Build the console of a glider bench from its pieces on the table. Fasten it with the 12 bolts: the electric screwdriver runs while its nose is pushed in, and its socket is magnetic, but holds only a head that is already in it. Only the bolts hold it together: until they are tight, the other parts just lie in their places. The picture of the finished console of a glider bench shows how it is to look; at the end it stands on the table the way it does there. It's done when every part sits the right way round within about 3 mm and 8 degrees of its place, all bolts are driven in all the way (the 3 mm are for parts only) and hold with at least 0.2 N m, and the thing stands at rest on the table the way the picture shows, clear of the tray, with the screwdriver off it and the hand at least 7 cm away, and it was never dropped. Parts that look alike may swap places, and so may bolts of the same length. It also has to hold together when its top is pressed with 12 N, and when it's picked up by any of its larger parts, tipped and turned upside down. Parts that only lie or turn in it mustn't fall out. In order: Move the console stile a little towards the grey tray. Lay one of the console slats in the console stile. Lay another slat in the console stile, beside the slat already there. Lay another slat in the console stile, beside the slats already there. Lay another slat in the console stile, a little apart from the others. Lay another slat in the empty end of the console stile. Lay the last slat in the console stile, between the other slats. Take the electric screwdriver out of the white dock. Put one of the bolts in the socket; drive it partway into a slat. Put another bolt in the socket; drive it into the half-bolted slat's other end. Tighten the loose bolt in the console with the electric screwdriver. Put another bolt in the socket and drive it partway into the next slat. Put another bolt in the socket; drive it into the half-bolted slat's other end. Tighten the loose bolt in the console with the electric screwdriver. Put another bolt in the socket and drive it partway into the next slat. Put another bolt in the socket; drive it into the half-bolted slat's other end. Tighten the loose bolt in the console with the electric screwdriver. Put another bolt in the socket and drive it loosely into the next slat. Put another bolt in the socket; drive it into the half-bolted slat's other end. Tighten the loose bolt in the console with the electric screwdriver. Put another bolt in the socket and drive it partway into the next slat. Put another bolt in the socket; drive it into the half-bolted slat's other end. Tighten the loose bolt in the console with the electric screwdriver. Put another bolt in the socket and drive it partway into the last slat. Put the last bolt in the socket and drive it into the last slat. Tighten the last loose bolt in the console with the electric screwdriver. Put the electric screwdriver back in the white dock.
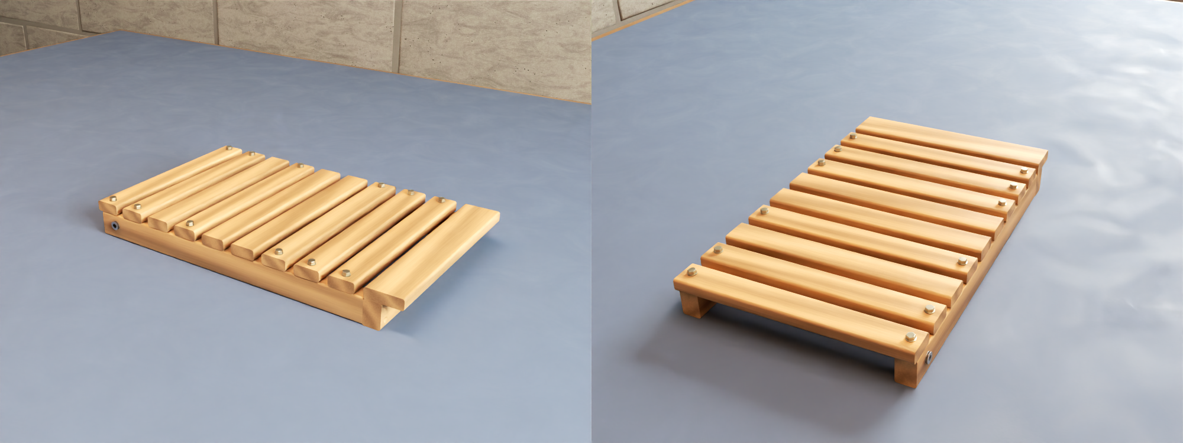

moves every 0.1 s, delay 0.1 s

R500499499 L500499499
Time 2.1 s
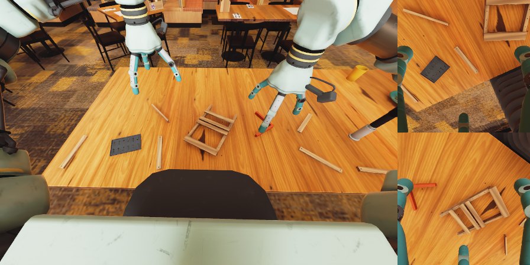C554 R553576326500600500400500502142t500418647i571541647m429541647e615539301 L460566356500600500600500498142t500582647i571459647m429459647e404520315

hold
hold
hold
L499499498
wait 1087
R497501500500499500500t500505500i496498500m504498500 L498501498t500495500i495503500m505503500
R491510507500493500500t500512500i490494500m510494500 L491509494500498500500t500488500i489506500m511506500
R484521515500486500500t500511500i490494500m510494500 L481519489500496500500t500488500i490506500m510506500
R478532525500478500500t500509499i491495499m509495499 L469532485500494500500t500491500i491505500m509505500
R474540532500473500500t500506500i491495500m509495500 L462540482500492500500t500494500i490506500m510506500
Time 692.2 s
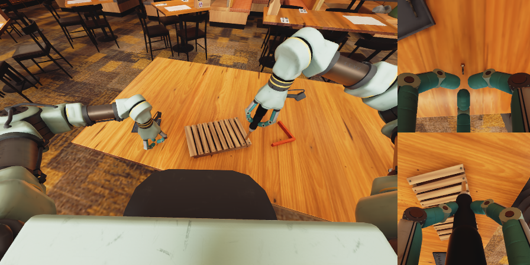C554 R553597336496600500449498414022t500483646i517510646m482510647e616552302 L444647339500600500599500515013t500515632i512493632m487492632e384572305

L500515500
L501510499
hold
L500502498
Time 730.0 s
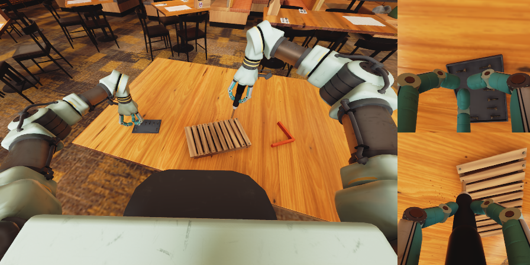C555 R544605376495600499449497414022t500483646i517510646m482510647e590551319 L410641367490599490472507596012t500514632i512493633m488493632e389576308

R500502498
R500501498
hold
hold
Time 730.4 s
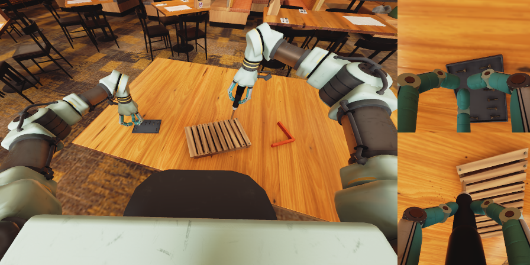C555 R544606376495600499448497414022t500483646i517510646m482510647e590551319 L410641367490599490472507596012t500514632i512493633m488493632e389576308

hold
hold
hold
hold
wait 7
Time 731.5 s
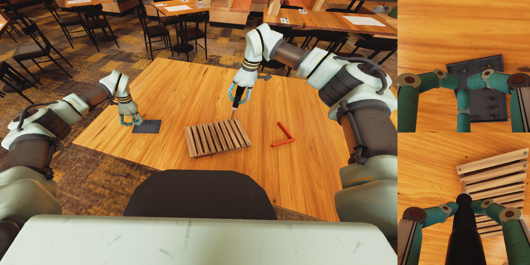C555 R544606376495600499448497414022t500483646i517510646m482510647e590551319 L410641367490599490472507596012t500514632i512493633m488493632e389576308

hold
R501498499
R502499499
R502500500
R502500500
R502500500
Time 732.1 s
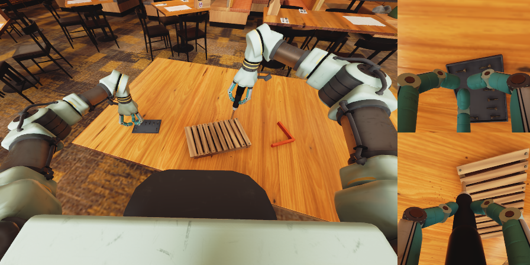C555 R544607376495600499448497414022t500483646i517510646m482510647e590552319 L410641367490599490472507596012t500514632i512493633m488493632e389576308

R501499499
hold
R500498498
hold
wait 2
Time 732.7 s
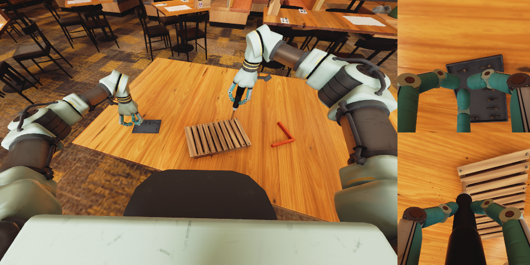C555 R544607376495600499448497414022t500483646i517510646m482510647e590552319 L410641367490599490472507596012t500514632i512493633m488493632e389576308

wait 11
R499497499
R499498499
R499499498
R500501498
R500501498
Rt500518491
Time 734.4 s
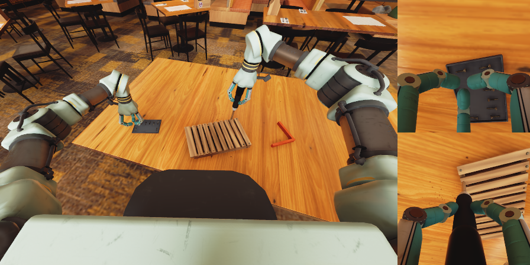C555 R544607376495600499448497414022t500483646i517510646m482510646e589552320 L410641367490599490472507596012t500514632i512493633m488493632e389576308

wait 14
R502500499
hold
R503499499
hold
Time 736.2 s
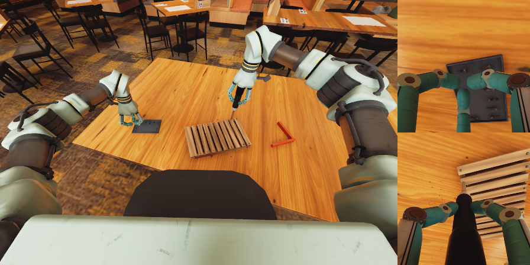C555 R544607376495600499449497414022t500483646i516510646m482510646e589552320 L410641367490599490472507596012t500514632i512493633m488493632e389576308

R503498499
hold
hold
hold
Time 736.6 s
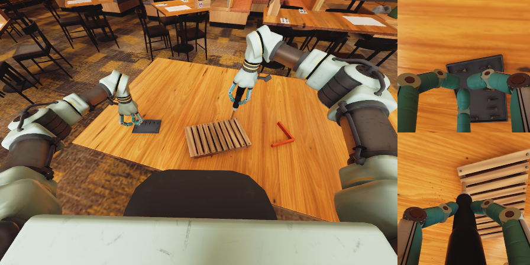C555 R545607376495600499449496414022t500483646i516510646m482510647e590552320 L410641367490599490472507596012t500514632i512493633m488493632e389576308

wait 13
R499498498
R498499498
R499501498
R499502498
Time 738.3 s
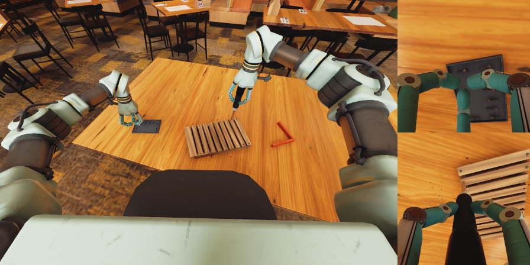C555 R544607376495600499448497414022t500483646i517510646m482510646e590552320 L410641367490599490472507596012t500514632i512493633m488493632e389576308

R500503498
R500503499500500500500
R501503499
R501503498
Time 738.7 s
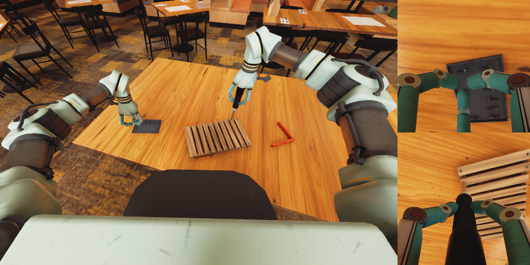C554 R544608377495600499448497414022t500483646i517510646m482510646e589552320 L410641367490599490472507596012t500514632i512493633m488493632e389576308

hold
R501503498
hold
R501503498
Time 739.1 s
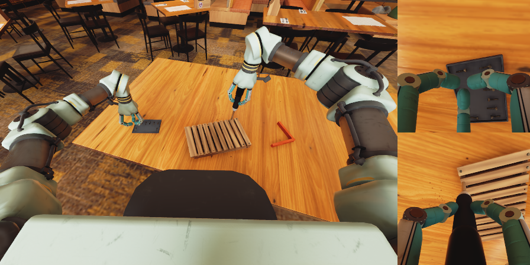C554 R544608377495600499448497414022t500483646i517510646m482510646e590553320 L410641367490599490472507596012t500514632i512493633m488493632e389576308

R501503498
hold
R501504499
hold
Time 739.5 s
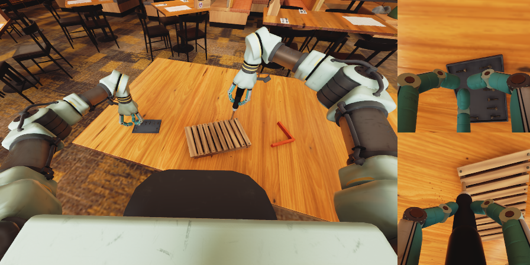C554 R544608377495600499448497414022t500483646i517510646m482510646e590553320 L410641367490599490472507596012t500514632i512493633m488493632e389576308

hold
R501504498
hold
hold
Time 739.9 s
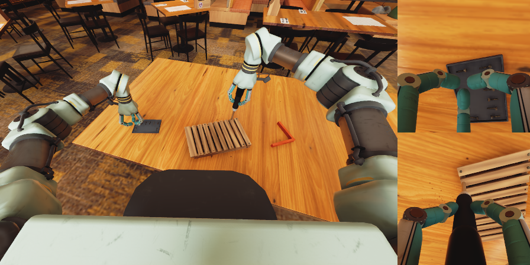C554 R544609377495600499448497414022t500483646i517510646m482510646e590553320 L410641367490599490472507596012t500514632i512493633m488493632e389576308

hold
hold
hold
hold
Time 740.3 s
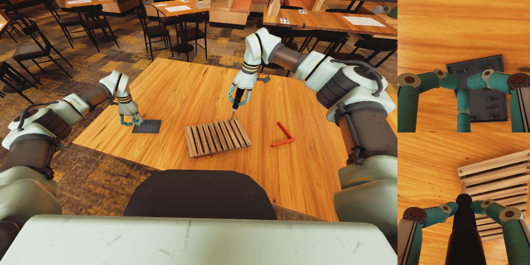C554 R544609377495600499448497414022t500483646i517510646m482510646e590553320 L410641367490599490472507596012t500514632i512493633m488493632e389576308

hold
hold
hold
hold
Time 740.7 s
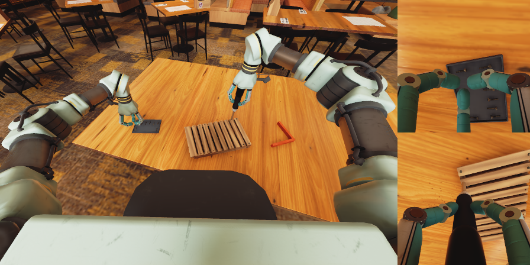C554 R544609377495600499448497414022t500483646i517510646m482510646e590553320 L410641367490599490472507596012t500514632i512493633m488493632e389576308

R501503498
R501506498
R501509498
R501513498
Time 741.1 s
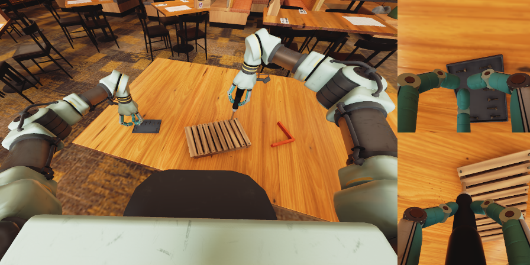C554 R544610377495600500448497414022t500483646i517510646m482510646e590554320 L410641367490599490472507596012t500514632i512493633m488493632e389576308

R502516498
R502520499
R502523499t500519490i474485483m527485483
hold
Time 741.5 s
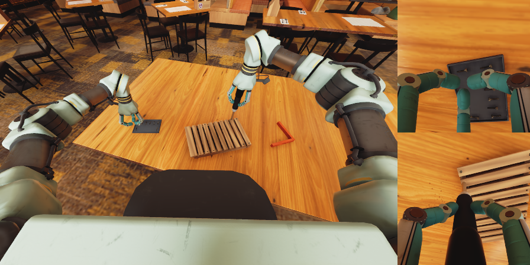C554 R545610378495600500448498414022t500483645i517510646m482510646e590554321 L410641368490599490472507596012t500514632i512493633m488493632e389576310

hold
Rt500518490
hold
hold
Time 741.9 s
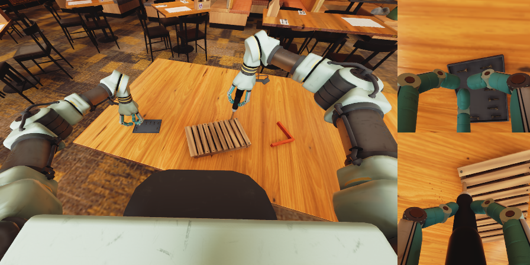C554 R545610378495600500448497414022t500483645i517509646m482510646e589554322 L410641368490599490472507596012t500514632i512493633m488493632e390576310

hold
R502522498
R502523498
R502524498 L501499500
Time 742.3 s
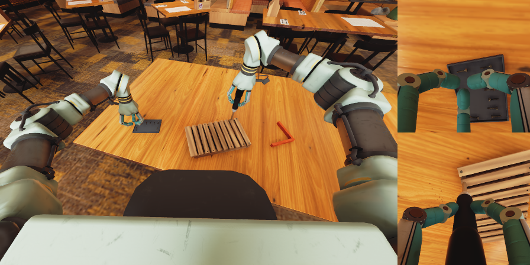C554 R545610378495600500448497414022t500483645i517509646m482510646e589554322 L410641368490599490472507596012t500514632i512493633m488493632e390576310

hold
hold
hold
hold
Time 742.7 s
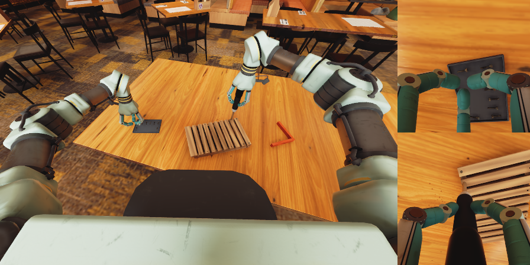C554 R545611378495600500448497414022t500483645i517509646m482510646e589555322 L410641368490599490472507596012t500514632i512493633m488493632e390576310

hold
R502523497
hold
hold
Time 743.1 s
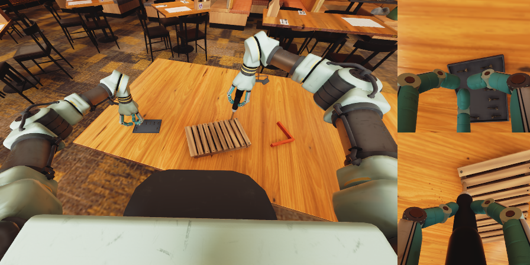C554 R545611378495600500448497414022t500483645i518509646m483511646e589555322 L410641368490599490472507596012t500514632i512493633m488493632e390576310

hold
Ri470493484
Rm516475485
hold
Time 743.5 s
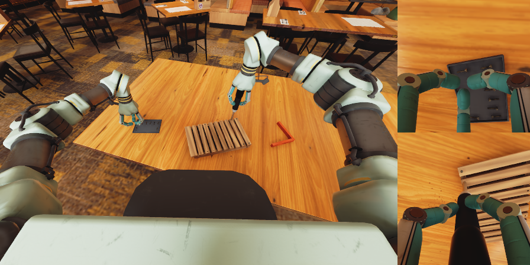C554 R545611378495600500449498414023t500484645i521499645m492519645e589555322 L410641368490599490472507596012t500514632i512493633m488493632e390576310

hold
hold
hold
hold
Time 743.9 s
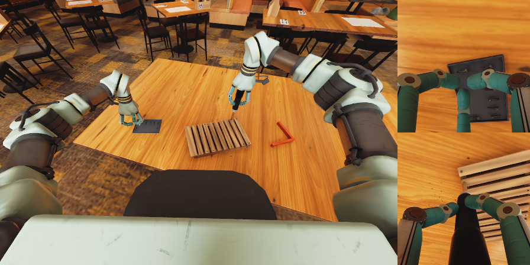C554 R545611378495600500448498414023t500484645i521499645m492519645e589555322 L410641368490599490472507596012t500514632i512493633m488493632e390576310

R503524498t500513494i479496490m513483490
Rt500504498i493499498m504495498
Rt500499500i501500500m499500500
R502524497t500498500i502501500m498501500
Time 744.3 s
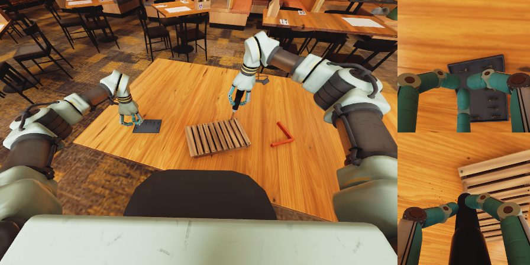C554 R545611379495600500448498414026t500483645i523499645m491521645e589555322 L410641368490599490472507596012t500514632i512493633m488493632e390576310

Rt500497500i502502500m497501500
Rt500495500i502503500m495501500
Rt500490501i506508501m488498501
Ri503513501m488496501
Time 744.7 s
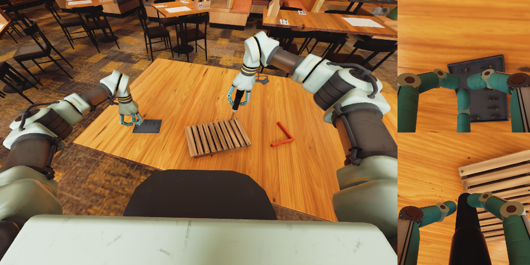C554 R544611379495600501448498414037t500475646i527504645m482520645e589555322 L410641368490599490472507596012t500514632i512493633m488493632e390576310

Rt500494501i501511501m490495501
Ri499507501
Ri499503501m497498501
R504523496497500498500t500499500
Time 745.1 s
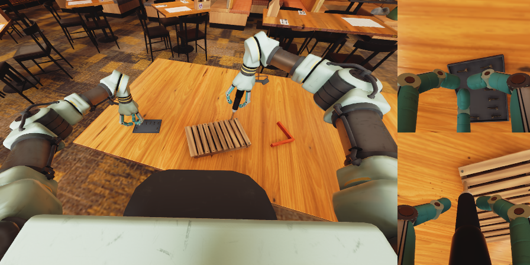C554 R544611379495600501448498414043t500471646i526514647m475516646e589555322 L410641368490599490472507596012t500514632i512493633m488493632e390576310

Ri500501500m499499500
R504523496497500498500i500501500
Rt500504500i495498500m504497500
hold
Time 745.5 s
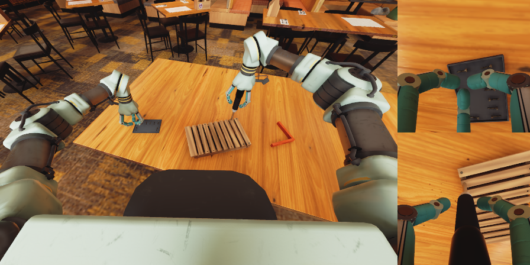C554 R545611378496600500448498414040t500472646i524514647m476514647e589554322 L410641368490599490472507596012t500514632i512493633m488493632e390576310

R503523496498500499500t500504500i495498500m504497500
Rt500504500i495497500m504497500
Rt500504500i495497500m504497500
Rt500504500i498499500m504497500
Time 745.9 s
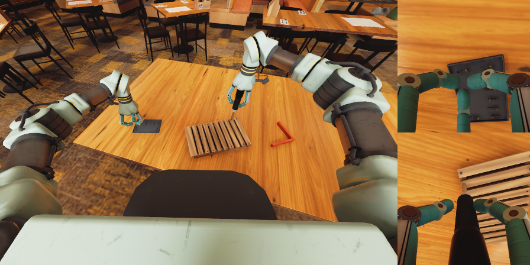C554 R545611378497600499448498414030t500478646i520511648m480511647e589554322 L410641368490599490472507596012t500514632i512493633m488493632e390576310

Rt500504500i500500499m501500500
Rt500504500
Rt500504500
Rt500504501
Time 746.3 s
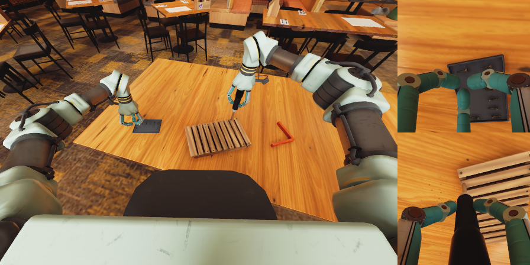C554 R545611378497600499448498414028t500482646i521512647m480512647e589554322 L410641368490599490472507596012t500514632i512493633m488493632e390576310

Rt500500501m501499499
Rt500507496i488493495m512493494
Rt500515491i479488489m521487488
Rt500520488i473485483m527484483
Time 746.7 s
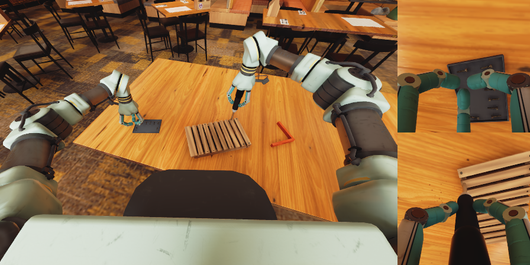C554 R545611378497600499448498414023t500484646i519510646m482510646e589554322 L410641368490599490472507596012t500514632i512493633m488493632e390576310

hold
Ri474486484
hold
hold
